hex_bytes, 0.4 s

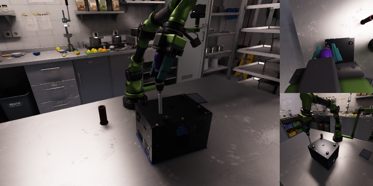R 54 160 484, -34 92 -18, -43 2 90, 35. Camera 524, -1 42 91, 100 3 0

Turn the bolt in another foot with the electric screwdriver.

8068007F58057FF7F2FF8
